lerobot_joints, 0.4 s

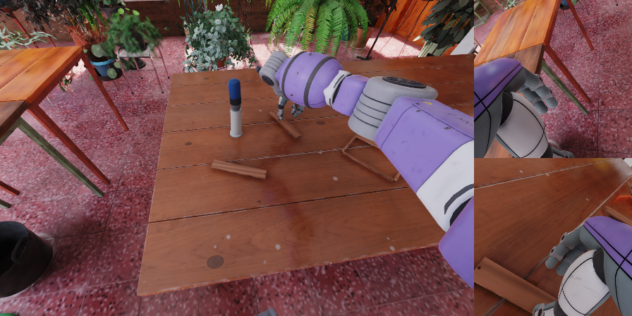R joints 102 40 -77 55 41 -90 104, 626 -430 49, 0 0 -100, 6 -100 0, 46, tips 15 16 124, 24 77 125, 6 77 125, -10 40 66. L joints 101 37 -27 62 36 -87 16, 686 393 244, -1 -2 -100, -96 -28 1, 58, tips 15 -10 124, 21 -83 125, 4 -83 125, -13 -84 122. Torso joints 365. Base. Head -23 50. Camera 176 -30 480, 59 -25 -77, -39 -92 0
{"right_j1.pos": 101.8, "right_j2.pos": 40.0, "right_j3.pos": -76.6, "right_j4.pos": 55.5, "right_j5.pos": 41.5, "right_j6.pos": -90.4, "right_j7.pos": 103.6, "right_grip.pos": 48, "right_thumb_x.pos": 15.1, "right_thumb_y.pos": 16.4, "right_thumb_z.pos": 124.1, "right_index_x.pos": 23.6, "right_index_y.pos": 77.3, "right_index_z.pos": 125.2, "right_middle_x.pos": 5.9, "right_middle_y.pos": 76.7, "right_middle_z.pos": 124.8, "right_ring_x.pos": -9.8, "right_ring_y.pos": 40.4, "right_ring_z.pos": 66.1, "left_j1.pos": 101.3, "left_j2.pos": 37.1, "left_j3.pos": -27.0, "left_j4.pos": 61.7, "left_j5.pos": 35.9, "left_j6.pos": -87.1, "left_j7.pos": 15.9, "left_grip.pos": 60, "left_thumb_x.pos": 15.2, "left_thumb_y.pos": -10.4, "left_thumb_z.pos": 123.9, "left_index_x.pos": 21.1, "left_index_y.pos": -82.8, "left_index_z.pos": 125.4, "left_middle_x.pos": 4.4, "left_middle_y.pos": -83.4, "left_middle_z.pos": 125.3, "left_ring_x.pos": -12.8, "left_ring_y.pos": -83.7, "left_ring_z.pos": 122.0, "t1.pos": 365.2, "forward.pos": 0.0, "left.pos": 0.0, "turn_left.pos": 0.0, "pan.pos": -23.1, "tilt.pos": 50.0}

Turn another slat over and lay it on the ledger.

{"right_j1.pos": 99.7, "right_j2.pos": 39.8, "right_j3.pos": -76.8, "right_j4.pos": 57.4, "right_j5.pos": 40.4, "right_j6.pos": -90.0, "right_j7.pos": 105.9, "right_grip.pos": 48, "right_thumb_x.pos": 15.3, "right_thumb_y.pos": 16.1, "right_thumb_z.pos": 124.1, "right_index_x.pos": 23.6, "right_index_y.pos": 77.4, "right_index_z.pos": 125.2, "right_middle_x.pos": 5.9, "right_middle_y.pos": 76.9, "right_middle_z.pos": 124.8, "right_ring_x.pos": -9.8, "right_ring_y.pos": 40.4, "right_ring_z.pos": 66.5, "left_j1.pos": 101.3, "left_j2.pos": 37.1, "left_j3.pos": -27.0, "left_j4.pos": 61.7, "left_j5.pos": 35.9, "left_j6.pos": -87.1, "left_j7.pos": 15.9, "left_grip.pos": 61, "left_thumb_x.pos": 15.4, "left_thumb_y.pos": -10.5, "left_thumb_z.pos": 124.0, "left_index_x.pos": 21.1, "left_index_y.pos": -83.0, "left_index_z.pos": 125.4, "left_middle_x.pos": 4.4, "left_middle_y.pos": -83.1, "left_middle_z.pos": 125.3, "left_ring_x.pos": -12.8, "left_ring_y.pos": -83.3, "left_ring_z.pos": 122.0, "t1.pos": 365.2, "forward.pos": 0.0, "left.pos": -0.2, "turn_left.pos": 0.0, "pan.pos": -23.1, "tilt.pos": 50.0}
